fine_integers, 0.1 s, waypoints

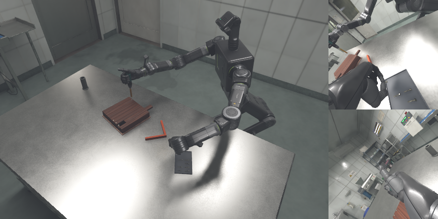R 752 113 255, 35 94 -1, 94 -35 1, 0, tips 66 95 80, 22 47 73, 5 45 73, -12 43 72, -29 48 74. L 472 522 47, -1 -2 -100, 4 100 -2, 0, tips 18 -40 106, 19 -53 108, 7 -45 64, -10 -43 57, -22 -42 52. Base. Camera 641 1258 1059, -9 -73 -68, -99 11 1
75247,11269,25474,-14709,-10341,-14674,0,6552,9482,7990,2195,4718,7292,488,4505,7258,-1175,4295,7199,-2912,4803,7386,47227,52194,4727,-673,-31320,290,0,1760,-4003,10587,1938,-5269,10762,686,-4476,6443,-973,-4260,5700,-2177,-4171,5161,0,0,0

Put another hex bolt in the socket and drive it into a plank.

75104,11027,26722,-14731,-10279,-14614,0,6427,9546,8003,2227,4813,7052,492,4518,6903,-1206,4445,7034,-2913,4778,7315,48748,49408,6705,1184,-30871,1633,0,1821,-4236,10476,1997,-4931,10537,685,-4464,6461,-982,-4258,5724,-2147,-4146,5189,-17,36,-4
